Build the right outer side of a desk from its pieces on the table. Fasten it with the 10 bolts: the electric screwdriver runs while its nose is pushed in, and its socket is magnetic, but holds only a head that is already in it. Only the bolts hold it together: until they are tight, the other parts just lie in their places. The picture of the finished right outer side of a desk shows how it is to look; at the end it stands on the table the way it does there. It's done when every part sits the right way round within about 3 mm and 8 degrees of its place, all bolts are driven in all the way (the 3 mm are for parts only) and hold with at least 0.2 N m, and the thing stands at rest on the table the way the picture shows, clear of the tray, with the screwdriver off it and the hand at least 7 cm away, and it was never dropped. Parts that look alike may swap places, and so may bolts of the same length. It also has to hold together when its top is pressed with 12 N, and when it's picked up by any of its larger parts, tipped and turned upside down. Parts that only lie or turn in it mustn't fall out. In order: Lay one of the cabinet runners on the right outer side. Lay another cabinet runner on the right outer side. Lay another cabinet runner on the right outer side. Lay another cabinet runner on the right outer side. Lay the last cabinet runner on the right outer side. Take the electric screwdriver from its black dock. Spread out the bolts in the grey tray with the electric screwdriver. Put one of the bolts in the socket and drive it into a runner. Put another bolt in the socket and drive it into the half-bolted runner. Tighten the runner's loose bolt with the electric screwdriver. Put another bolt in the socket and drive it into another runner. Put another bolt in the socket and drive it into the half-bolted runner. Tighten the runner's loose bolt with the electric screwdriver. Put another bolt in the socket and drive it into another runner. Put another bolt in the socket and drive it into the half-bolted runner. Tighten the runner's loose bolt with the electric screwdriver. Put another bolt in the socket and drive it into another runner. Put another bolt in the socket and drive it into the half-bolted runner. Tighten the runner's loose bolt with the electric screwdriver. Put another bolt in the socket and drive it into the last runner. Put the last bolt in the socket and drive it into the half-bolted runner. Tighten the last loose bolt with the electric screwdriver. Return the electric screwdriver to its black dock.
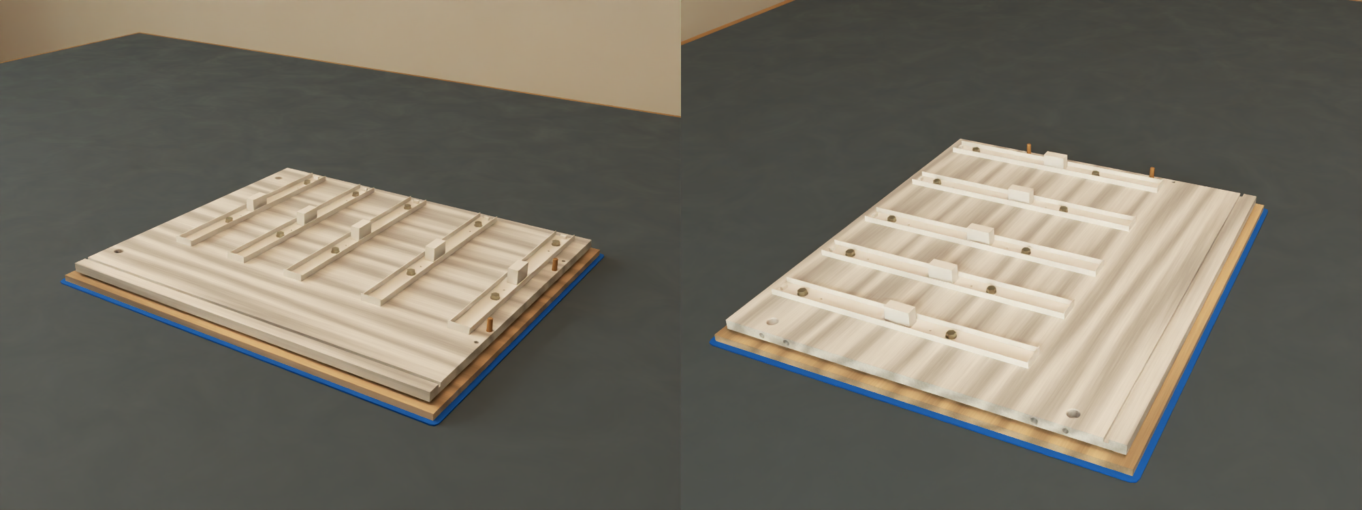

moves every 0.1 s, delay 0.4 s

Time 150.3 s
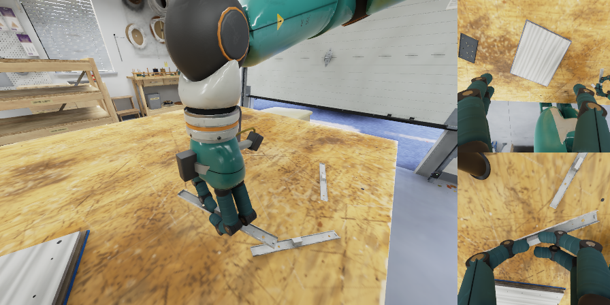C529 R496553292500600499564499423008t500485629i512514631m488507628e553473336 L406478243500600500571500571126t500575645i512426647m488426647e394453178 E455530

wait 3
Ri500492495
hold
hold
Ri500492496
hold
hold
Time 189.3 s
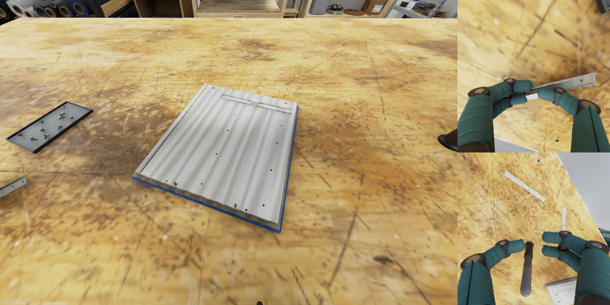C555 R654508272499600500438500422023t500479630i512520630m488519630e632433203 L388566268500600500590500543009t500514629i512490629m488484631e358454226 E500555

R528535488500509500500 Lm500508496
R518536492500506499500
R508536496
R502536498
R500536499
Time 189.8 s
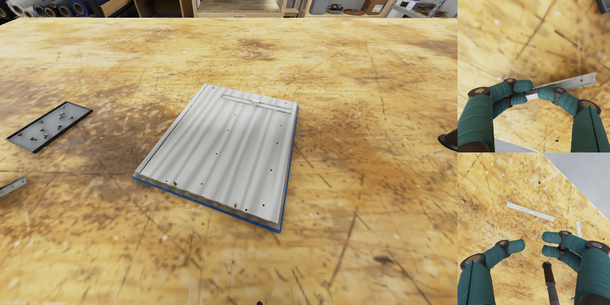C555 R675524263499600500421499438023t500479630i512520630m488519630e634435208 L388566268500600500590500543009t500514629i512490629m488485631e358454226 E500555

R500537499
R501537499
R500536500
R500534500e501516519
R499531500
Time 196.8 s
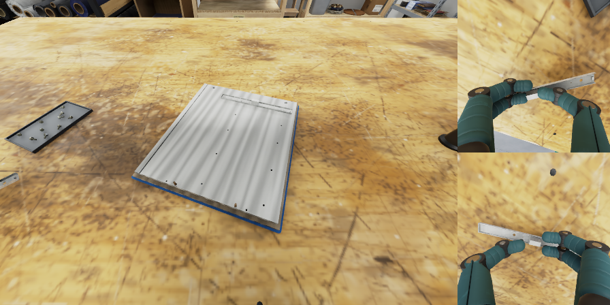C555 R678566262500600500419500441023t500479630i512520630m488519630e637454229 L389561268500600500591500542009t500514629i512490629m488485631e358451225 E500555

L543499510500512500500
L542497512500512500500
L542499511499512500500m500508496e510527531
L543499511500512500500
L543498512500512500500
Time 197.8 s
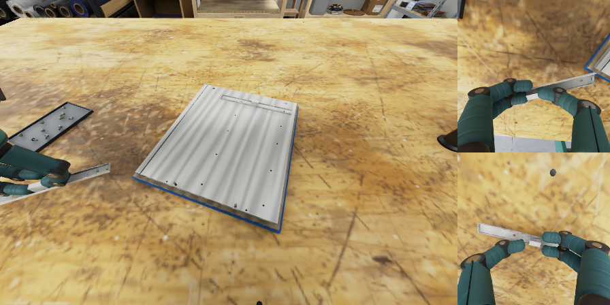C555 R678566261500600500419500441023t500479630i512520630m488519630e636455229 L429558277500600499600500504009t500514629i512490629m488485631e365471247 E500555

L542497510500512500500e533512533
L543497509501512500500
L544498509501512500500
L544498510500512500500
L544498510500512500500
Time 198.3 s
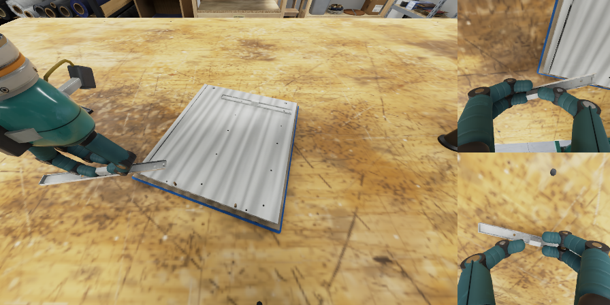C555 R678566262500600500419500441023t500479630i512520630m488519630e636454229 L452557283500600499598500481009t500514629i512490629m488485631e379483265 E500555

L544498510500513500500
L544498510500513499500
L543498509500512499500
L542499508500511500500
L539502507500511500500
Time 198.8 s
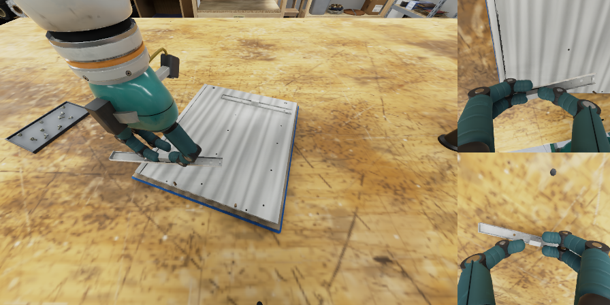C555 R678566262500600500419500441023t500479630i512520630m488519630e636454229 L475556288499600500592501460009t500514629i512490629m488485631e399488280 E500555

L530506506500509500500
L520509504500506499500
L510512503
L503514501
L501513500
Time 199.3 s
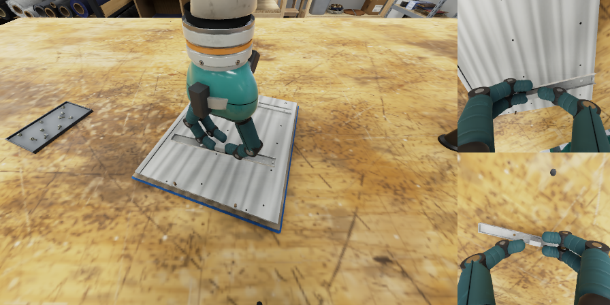C555 R678566262500600500419500441023t500479630i512520630m488519630e636454229 L497556293499600499581500441009t500514629i512490629m488485631e422489289 E500555

L501510500
L500506500
L500503500
hold
hold
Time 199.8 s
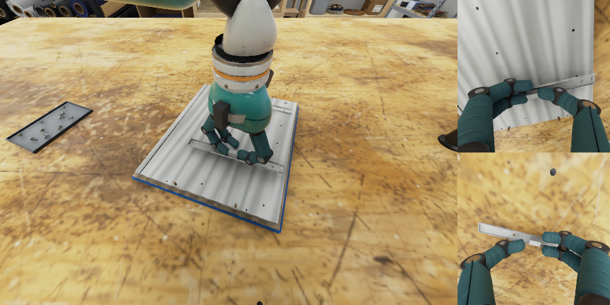C555 R678566262500600500419500441023t500479630i512520630m488519630e637454229 L501562294500600499579500438009t500514629i512490629m488485631e428492288 E500555

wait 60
L500501500
hold
L500503500
L500504500
L500503500
L500501500500499501500
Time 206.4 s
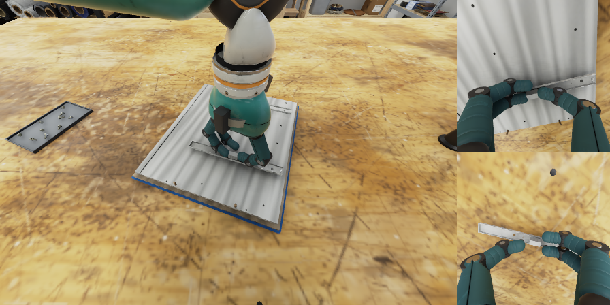C555 R678566262500600500419500441023t500479630i512520630m488519630e636454229 L501563294500600500579500438009t500514629i512490629m488485631e428493288 E500555

L500501500
L501501500500500500500
R499502498 L500501500
R498505497 Lt500497499m500506497
R499507498 L499501501t500499500i500499500m500501500
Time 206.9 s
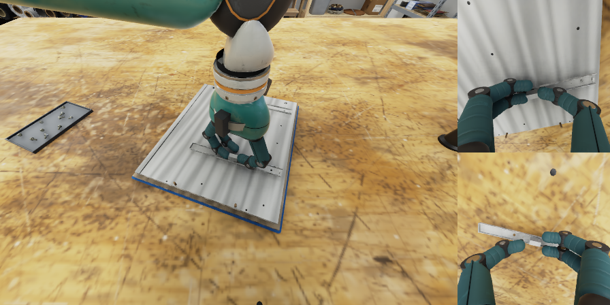C555 R678566262500600500419500441023t500479630i512520630m488519630e636454229 L501565294500600499579500439009t500514629i512490629m488485631e428494288 E500555

R500507500 L500501501t500502500i500497501m500498501
R500506500 L500500501t500506501i500492501m500493501
R500504501 L501498500t500507500i500492501
L501495500t500505500i500494501m500497500
Rt500505500i500496500m500496500 L501493500
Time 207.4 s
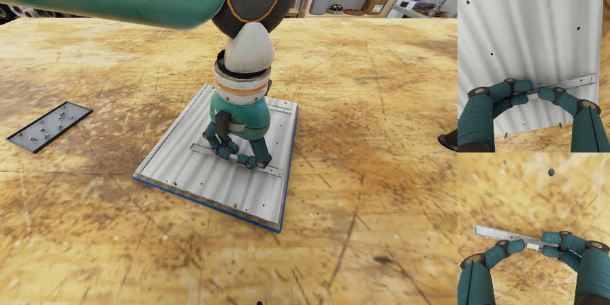C555 R678568261500600500419500441023t500479630i512520630m488519630e637455229 L501565294500600499579500438009t500514630i512490629m488486630e428494288 E500555

R500501500i500495500 L500492501
Rt500505500i500495500m500496500 L500493501
Rt500501500i500499500m500499500 L500495500i500499500
Rt500502498i500499499m500499499
Rt500504497i500498498m500497498
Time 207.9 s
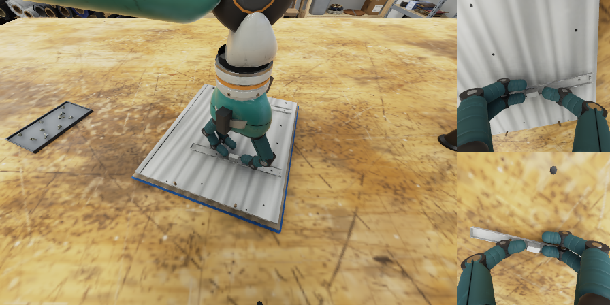C555 R678569261500600500419500441021t500480630i512519630m488518630e637456230 L502563294500600500579500439023t500521630i512482630m488480631e428493288 E500555

hold
Ri500497499m500497499
Rm500496499
Rt500504499
hold
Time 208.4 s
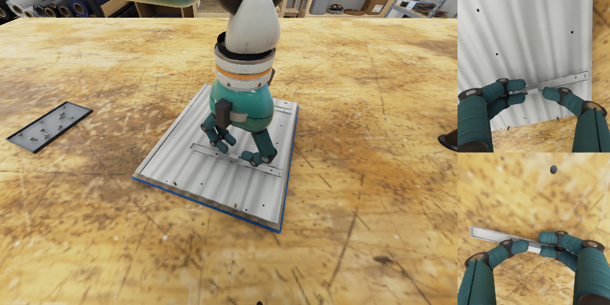C555 R678569261500600500419500441013t500485628i512514630m488515630e637457230 L502561294500600499579500439024t500521630i512481630m488480631e428492289 E500555

Ri500499500m500495499
R500499500
R501497501t500504498
R501495501i500499500m500494498
R501494501
R500495500
R499496500t500505498
R499496500
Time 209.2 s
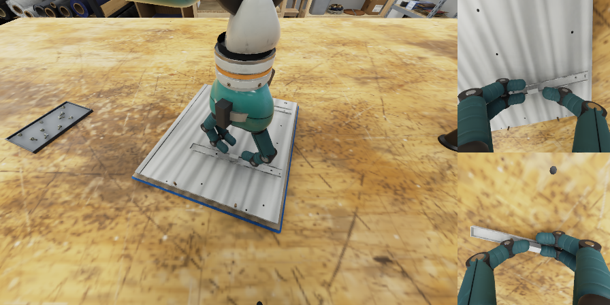C555 R678569261500600500419500441010t500486629i512511628m488515631e636456230 L502561294500600499579500439024t500521630i512481630m488480631e428492289 E500555

Rm500493497
hold
hold
hold
hold
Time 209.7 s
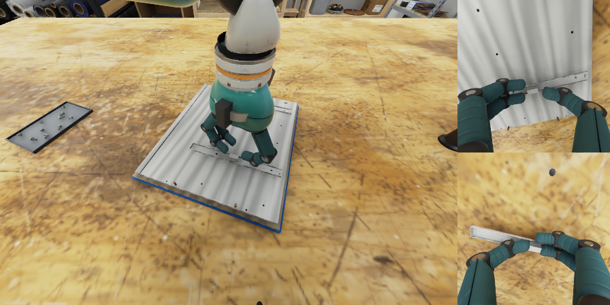C555 R678566261500600500419500441010t500486629i512510628m488515631e637454229 L502561294500600499579500439024t500521630i512481630m488480631e428492289 E500555

hold
Ri500499500
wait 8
Rm500492496
hold
hold
Rt500504498
hold
hold
hold
hold
hold
hold
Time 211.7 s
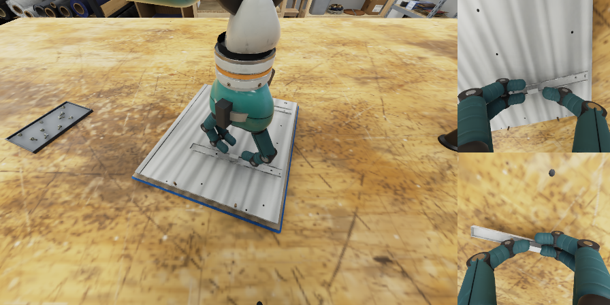C555 R678566261500600500419500441009t500486629i512509628m488515631e637454229 L502561294500600499579500439024t500521630i512481630m488480631e428492289 E500555

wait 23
Rm500492495
hold
hold
hold
hold
hold
hold
hold
hold
hold
hold
Rt500504499
hold
Rt500504498
hold
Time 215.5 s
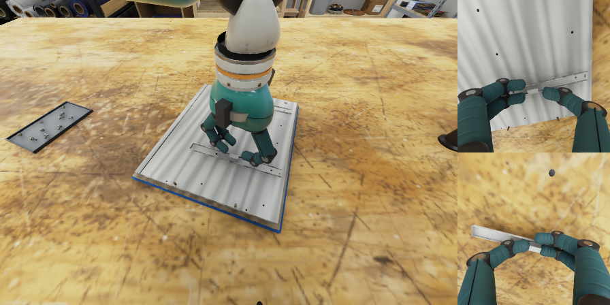C555 R678566261500600500419500441009t500486630i512509628m488515631e637454229 L502561294500600499579500439024t500521630i512481630m488480631e428492289 E500555

hold
hold
hold
hold
hold
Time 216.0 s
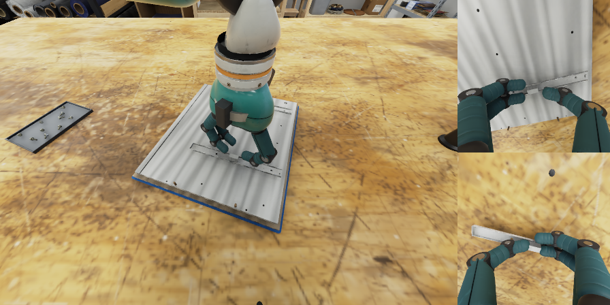C555 R678566261500600500419500441009t500486630i512509628m488515631e637454229 L502561294500600499579500439024t500521630i512481630m488480631e428492289 E500555

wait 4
Rm500492496
hold
hold
L500497500
L499493500
L497485500
L492481499500499500500
L480484497500496500500
L467492495500493500500
L456498494500491500500
L450501492500491500500
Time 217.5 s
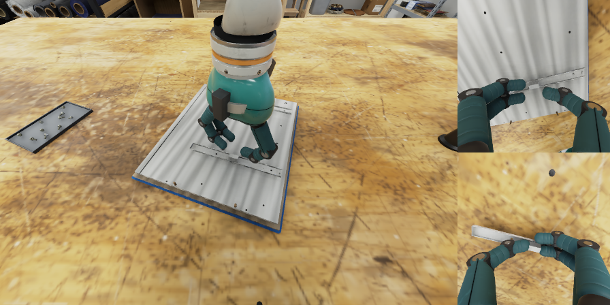C555 R678566261500600500419500441009t500486630i512509628m488515631e637454229 L501557294500600500579500439024t500521630i512481630m488480631e427491289 E500555

L448503491500491500500
L448502491500490500500
L447501491500490500500
Rm500493496 L445502491499490501500
L444502492499490501500
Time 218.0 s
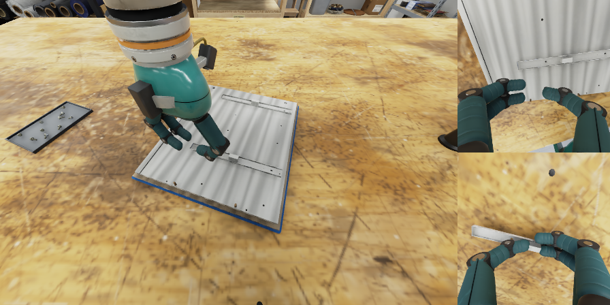C555 R678566261500600500419500441009t500486630i512509628m488515631e637454229 L480554291500600500587500450024t500521630i512481630m488480631e409487285 E500555

L444501493500490500500
L446501493500491500500
L448502492500491500500
L448501492500490500500
L447500491500490500500
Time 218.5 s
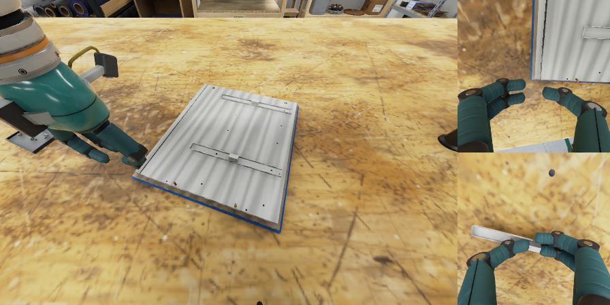C555 R678566261500600500419500441009t500486630i512509628m488515631e637454229 L451555286500600500594500467024t500521630i512481630m488480631e383482270 E500555

L446502491500490500500
L447503492500490501500
L447501493500490501500
L448499493500491500500
L447499491500490500500
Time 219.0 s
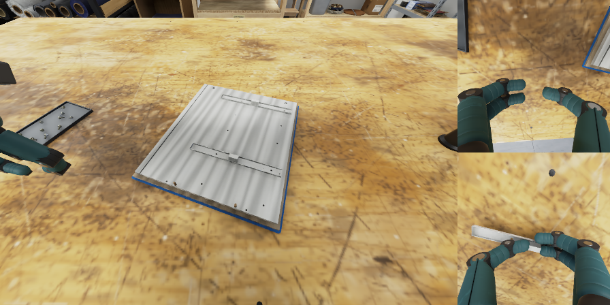C555 R678566261500600500419500441009t500486630i512509628m488515631e637454229 L422555282500600500599500485024t500521630i512481630m488480631e365469248 E500555

L447500488500490500500
L448501489500490500500
L447501491500490500500
L446502492500490500500
L445503491500490500500
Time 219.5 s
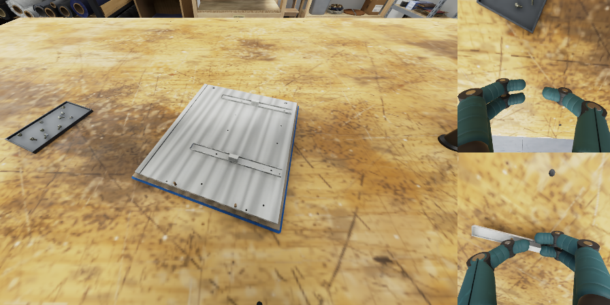C555 R678566261500600500419500441009t500486630i512509628m488515631e637454229 L394556278500600500600500503024t500521630i512481630m488480631e359454230 E500555

L446502491500491500500
Rt500505497 L448499492500491501500
L448499492500490501500
L449500491500490500500
L452502492500491500500
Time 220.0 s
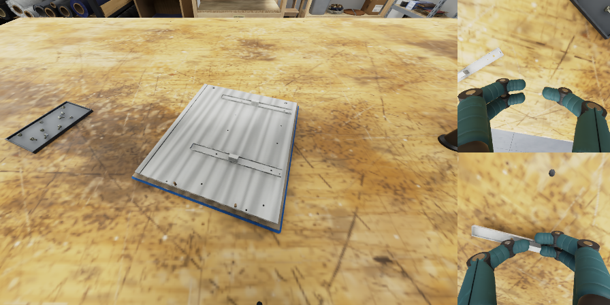C555 R678566261500600500419500441009t500486630i512509628m488515631e637454229 L365557273500600500598499521024t500521630i512481630m488480631e359445221 E500555

L458505493500493500500
L472510496500495500500
L486513498
L495515499500499501500
L498514500
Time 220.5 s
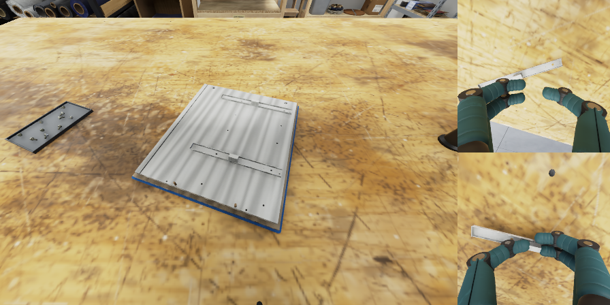C555 R678566261500600500419500441009t500486630i512509628m488515631e637454229 L338557269500600500593500538024t500521630i512481630m488480631e359445220 E500555

L499510501
Rm500493497 L500505501
hold
L500501500
hold
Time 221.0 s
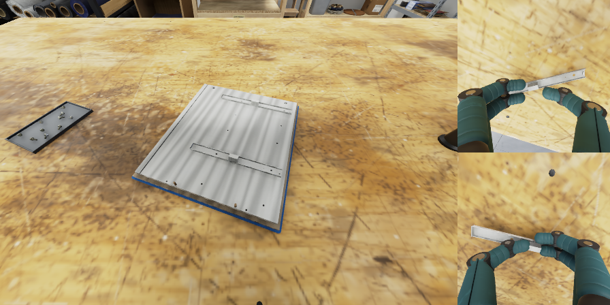C555 R678566261500600500419500441009t500486630i512509628m488515631e637454229 L332564268500600500591500541024t500521630i512481630m488480631e358451222 E500555

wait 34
Rt500504498
hold
hold
hold
hold
R500498499
R500495499
R500488499
R500480500
R500473500
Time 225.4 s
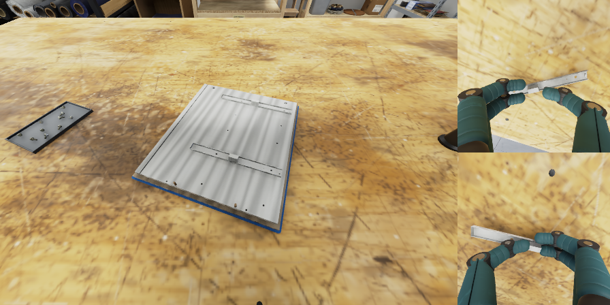C555 R678566261500600500419500441009t500486630i512509628m488515631e637454229 L332565268500600500591500541024t500521630i512481630m488480631e358452223 E500555

R499467500
R499461499m500492496
R500457499
R501453500
R501451501
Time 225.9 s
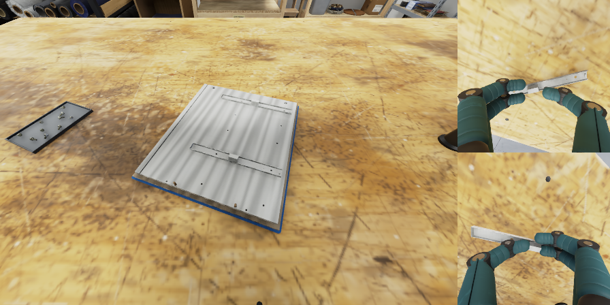C555 R678558261500600500419500441009t500486630i512509628m488515631e636449225 L332565268500600500591500541024t500521630i512481630m488480631e358452223 E500555

R501450502
R500450503
R499450502e497494482
R499451500 Le501498503
R500455499
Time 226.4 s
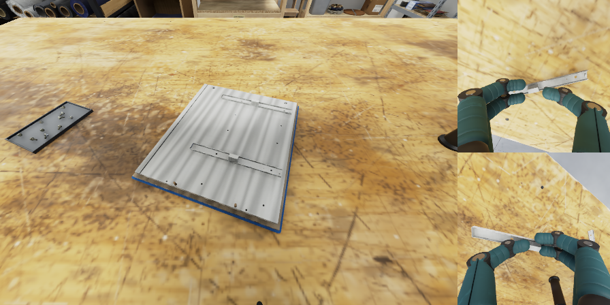C555 R678534261500600500419500441009t500486630i512509628m488515631e635438212 L332565268500600500591500541024t500521630i512481630m488480631e358452223 E500555

R501460499
R502467499
R500482499
R500492500t500505497
hold
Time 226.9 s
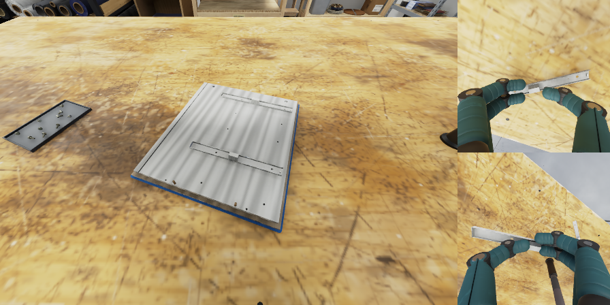C555 R680505262500600500419500441009t500486630i512509628m488515631e635431204 L335562267500600500591500541024t500521630i512481630m488480631e360448223 E500555

hold
hold
hold
hold
hold
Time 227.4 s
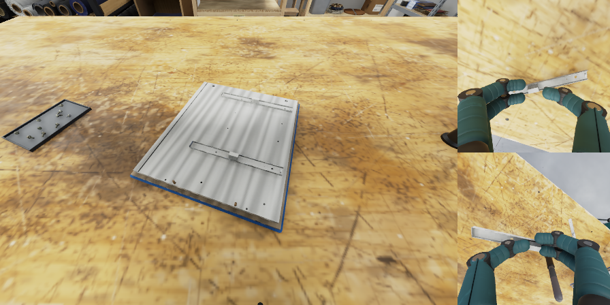C555 R681494261500600500419500441009t500486630i512509628m488515631e634430202 L335560268500600500591500541024t500521630i512481630m488480631e360448223 E500555

hold
R499500501
R497502505500499500500
R492504514500495500500
R487506524500491500500
R480508533500487500500
R473510541500484500500
R466510549500481500500
R459510554500478500500
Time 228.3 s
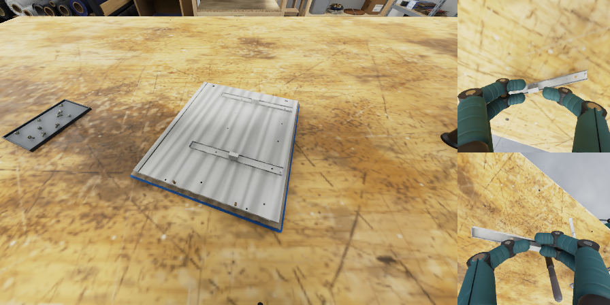C555 R679495264500600500421500439009t500486630i512509628m488515631e635430204 L335560268500600500591500541024t500521630i512481630m488480631e360448223 E500555

R451509557501475500500
R444507558501473500500
R437505557500471500500e494505546
R430503555500469501500t500505498 Le500500500
R425498552501469500500e484499550
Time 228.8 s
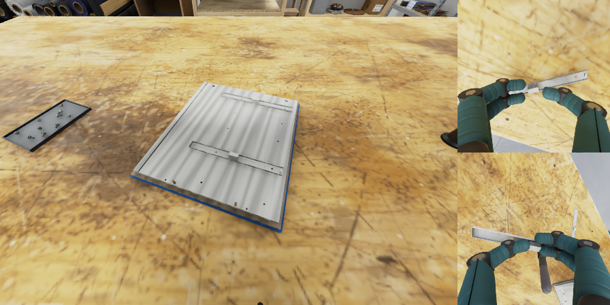C555 R664500287500600500444499417009t500486630i512509628m488515631e637433217 L335560268500600500591500541024t500521630i512481630m488480631e360448223 E500555

R418508546498467500500
R415488544502467500500e475493548
R413499533499467500500
R411495527500466500500e467496548
R411489521501466501500
